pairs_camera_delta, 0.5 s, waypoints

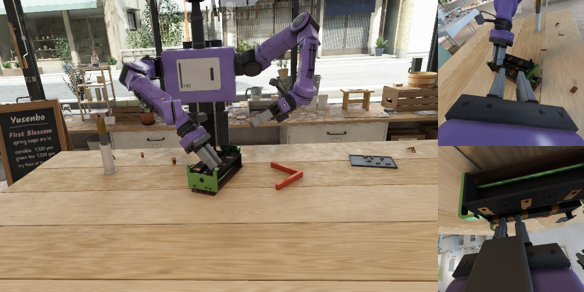R -15 55 971, 63 78 -3, 45 -34 83, 21. L 123 -79 1050, -84 52 -13, -11 7 99, 26. Base. Camera 475, -6 -94 -35

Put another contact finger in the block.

R: position x=-8 y=-51 z=-17 grip=+7 | L: position x=+0 y=+0 z=+0
